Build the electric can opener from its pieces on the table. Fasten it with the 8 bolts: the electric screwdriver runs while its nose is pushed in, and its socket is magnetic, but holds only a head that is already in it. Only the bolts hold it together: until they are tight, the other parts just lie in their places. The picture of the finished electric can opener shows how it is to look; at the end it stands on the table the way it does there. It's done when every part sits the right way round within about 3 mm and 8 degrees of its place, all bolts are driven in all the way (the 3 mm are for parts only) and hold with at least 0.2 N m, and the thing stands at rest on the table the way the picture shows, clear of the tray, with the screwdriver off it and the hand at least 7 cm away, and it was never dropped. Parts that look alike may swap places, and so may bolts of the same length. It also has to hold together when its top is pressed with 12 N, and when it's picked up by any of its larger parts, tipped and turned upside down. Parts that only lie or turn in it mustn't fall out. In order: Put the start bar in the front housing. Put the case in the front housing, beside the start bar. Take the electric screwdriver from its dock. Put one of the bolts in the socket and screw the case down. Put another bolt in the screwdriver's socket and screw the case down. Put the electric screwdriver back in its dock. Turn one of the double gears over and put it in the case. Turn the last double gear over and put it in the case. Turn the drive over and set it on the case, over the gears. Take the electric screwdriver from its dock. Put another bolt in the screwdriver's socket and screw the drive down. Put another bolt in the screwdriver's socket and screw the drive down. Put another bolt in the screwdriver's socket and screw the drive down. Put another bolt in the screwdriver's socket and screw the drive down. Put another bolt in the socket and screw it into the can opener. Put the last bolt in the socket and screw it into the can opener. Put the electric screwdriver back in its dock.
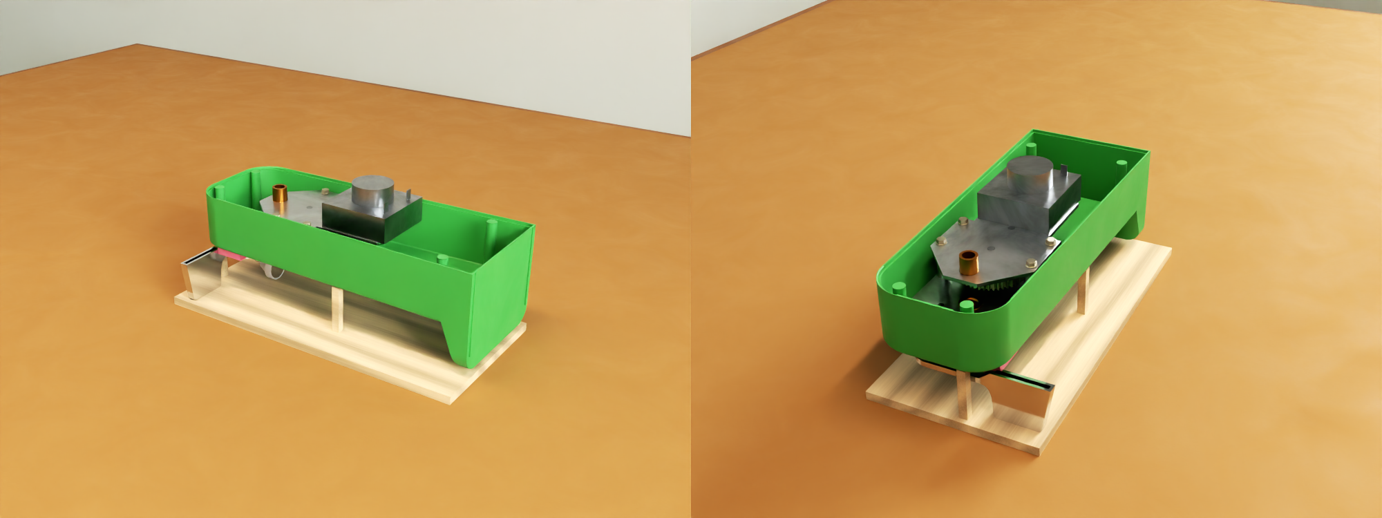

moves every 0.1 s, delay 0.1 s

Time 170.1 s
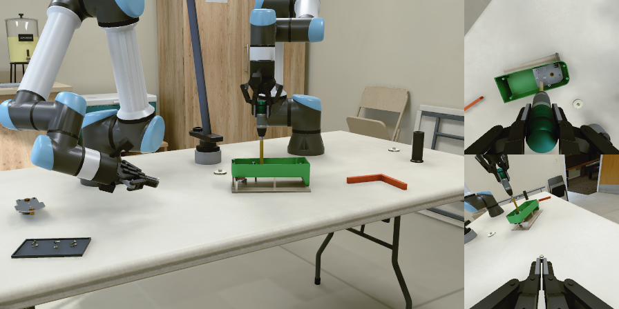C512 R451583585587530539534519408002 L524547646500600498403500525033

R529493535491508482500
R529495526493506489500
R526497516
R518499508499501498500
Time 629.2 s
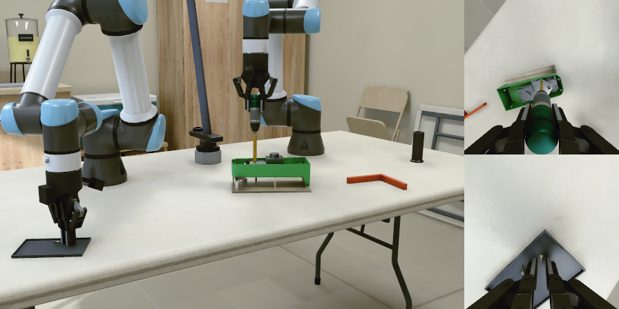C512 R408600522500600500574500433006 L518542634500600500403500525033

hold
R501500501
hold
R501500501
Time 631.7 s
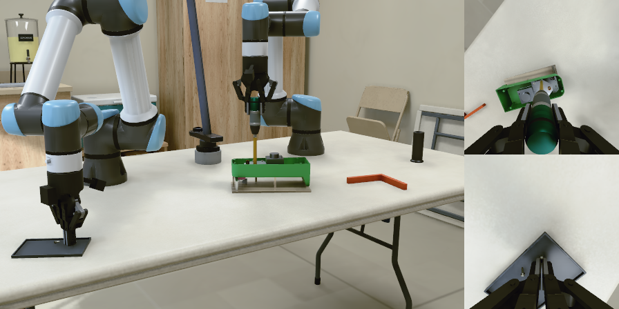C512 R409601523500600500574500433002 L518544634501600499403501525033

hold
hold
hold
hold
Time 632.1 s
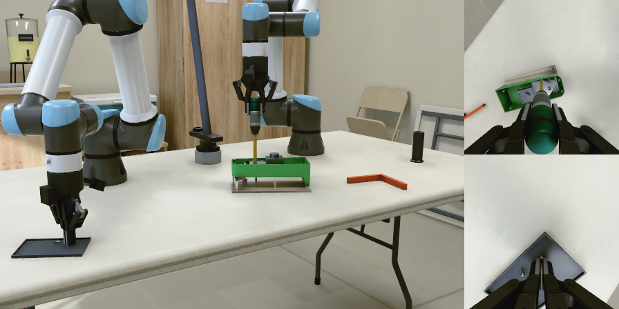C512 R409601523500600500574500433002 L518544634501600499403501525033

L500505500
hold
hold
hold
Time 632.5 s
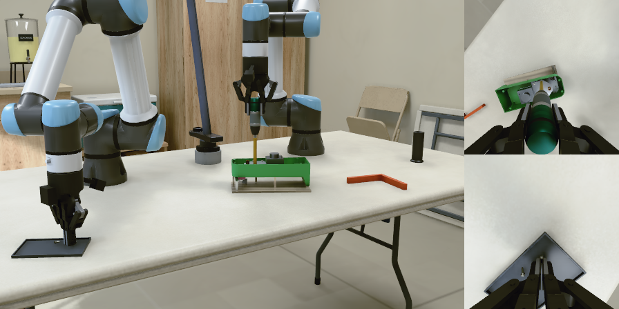C512 R409601523500600500574500433002 L518544634501600500403501525033

L500505501
hold
hold
hold
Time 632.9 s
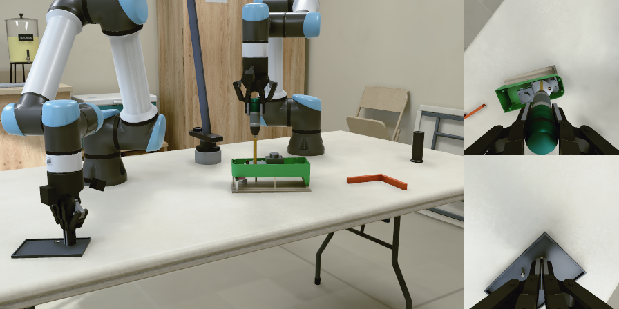C512 R409601523500600500574500433002 L518544634501600499403501525033

hold
L500505500
hold
hold
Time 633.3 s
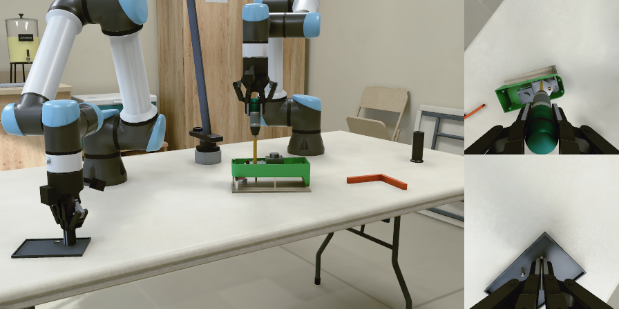C512 R409601523500600500574500433002 L518545634501600500403501525033

hold
L500505500
hold
L500505500
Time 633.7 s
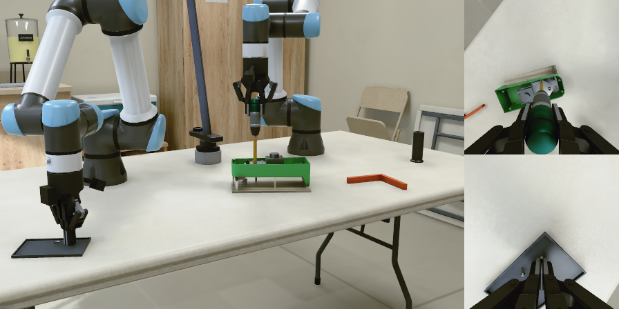C512 R409601523500600500574500433002 L518545634501600500403501525033

hold
hold
hold
hold
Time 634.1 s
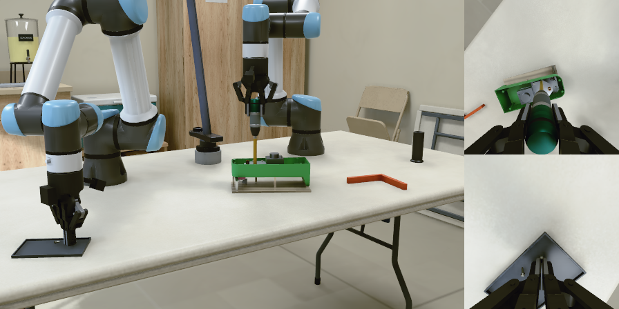C512 R409601523500600500574500433002 L518545634501600500403501525033

hold
hold
hold
hold
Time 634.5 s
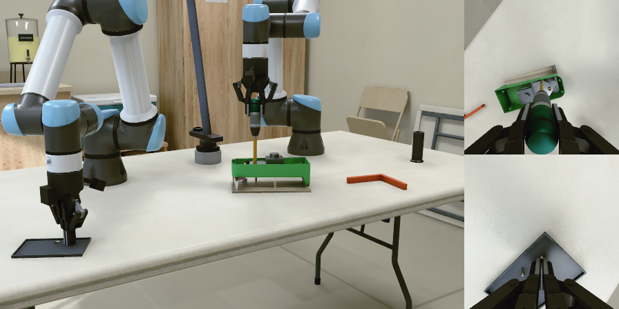C512 R409601523500600500574500433002 L518545634501600500403501525033

hold
hold
hold
hold
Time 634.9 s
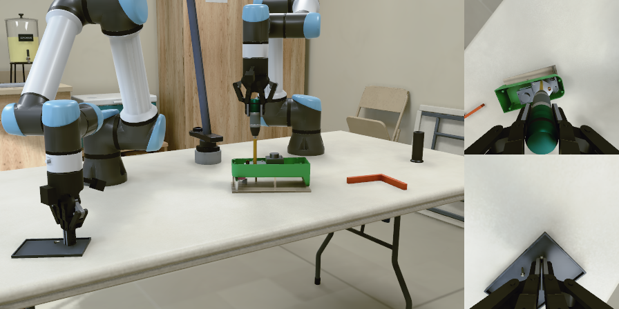C512 R409601523500600500574500433002 L518545634500600500403501525033

L500502501
L500499501
L500498501
hold
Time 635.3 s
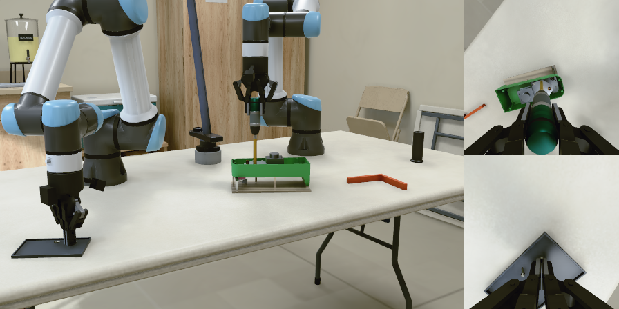C512 R409601523500600500574500433002 L518544634500600499403501525033

L500500500
hold
hold
hold
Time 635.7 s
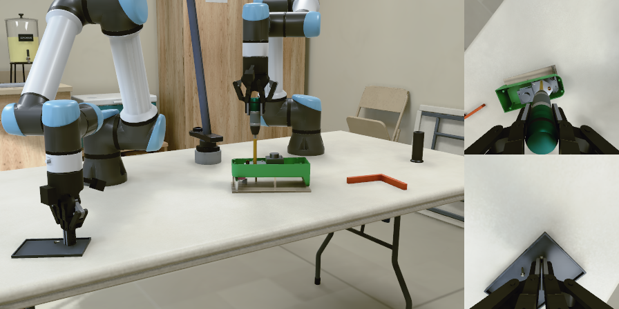C512 R409601523500600500574500433002 L518544634500600499403501525033

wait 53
R500493500
R501483501
R507478510504499496500
R514480521510498491500
R521484532515499486500 L500498500
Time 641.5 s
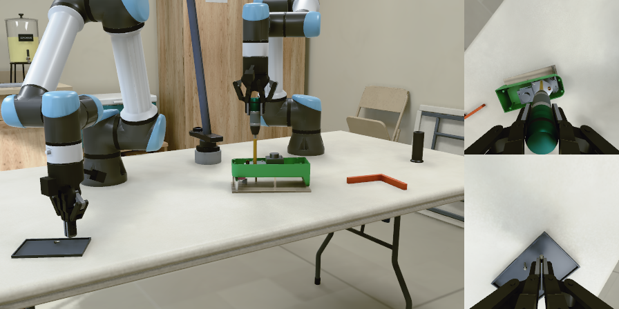C512 R411594526504600504575500434002 L518544634500600500403501525033

R525490540518500482500 L500496500
R528494544519501479500 L499489500
R528494544518502478500 L499481500
R529494544518504478500 L496473497
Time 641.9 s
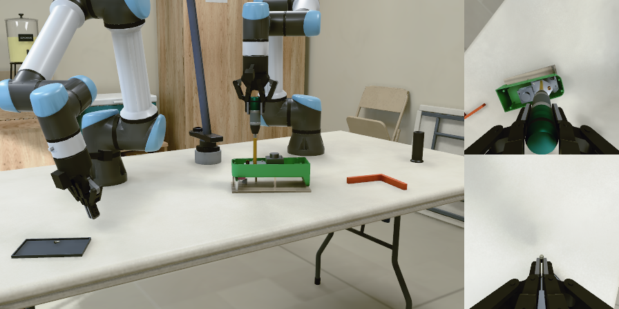C512 R422590543529592528574497433002 L518541634500600500403500525033

R529494544517505478500 L491466493
R530494544517506478500 L478472486
R530493543516508478500 L465485478
R530494542515510478500 L459495473
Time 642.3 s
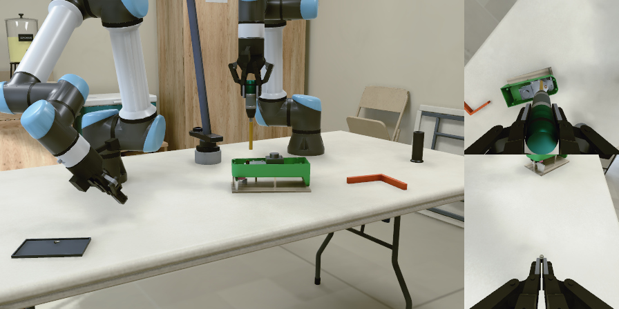C512 R434587562557569544567492426002 L511530629501600500403501525033

R528494542514511479500 L458496471
R528493542514513480500 L458497471
R529492542514514481500 L458498470
R529493541513515482500 L458498471500500500500
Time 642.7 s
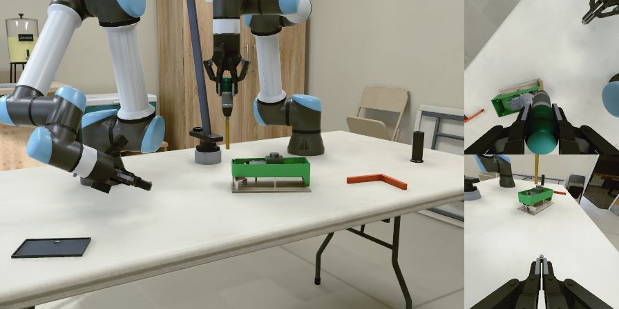C512 R447584581581540543550491414002 L493528617501600500403501525033

R529493541513516483500 L456498472
R530494534510513487500 L458499473
R531496526507509492500 L463502475
R528497517504505496500 L474508483
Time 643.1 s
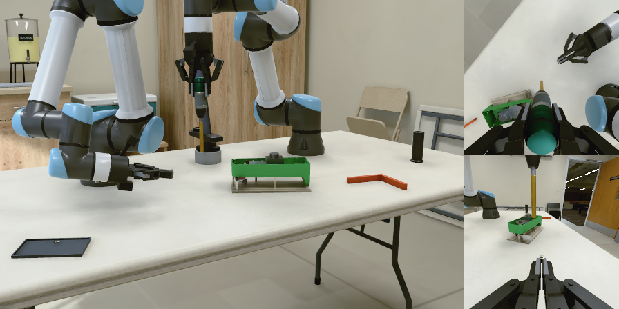C512 R460582597594515530530497405002 L475527605501600500403501525033

R521497510502502498500 L489514491
R513498505 L497510496
L499504499
hold
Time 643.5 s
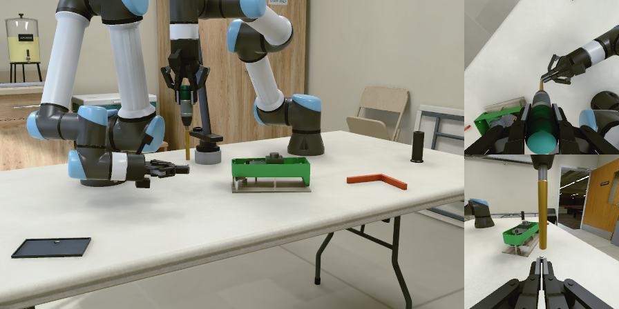C512 R467581601596511527528499404002 L470532601501600500403501525033

hold
R500500500
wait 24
L501500501
L502501502
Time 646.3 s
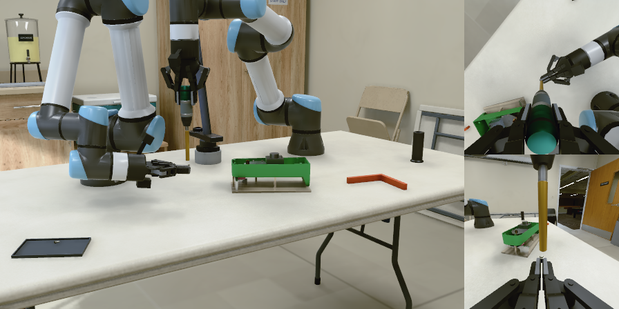C512 R467581601596511527527499404002 L470532601501600500403501525033

L502501502
L502501502
hold
R500499500
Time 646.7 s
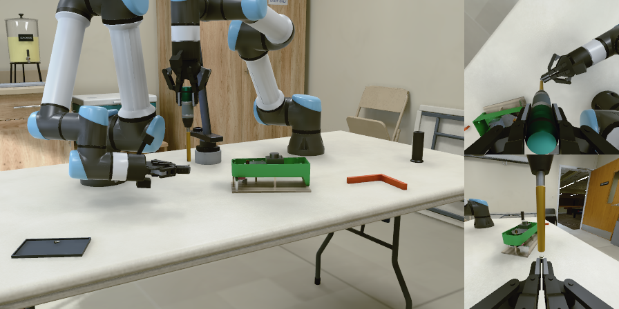C512 R467581601596511527527499404002 L471533602501600500403501525033

hold
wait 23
L500500500
L500502500
L500504500
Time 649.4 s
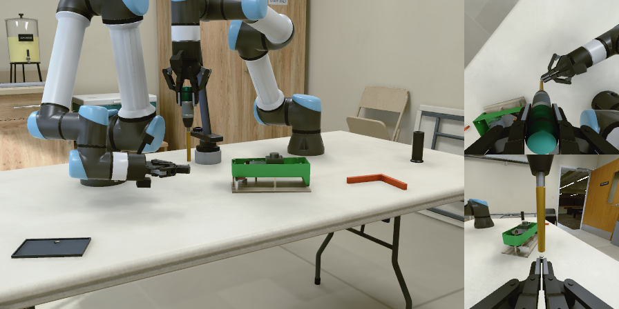C512 R467580601596511527527499404002 L471533602501600500403501525033

L500504500
L500502500
L500501500
L500502500
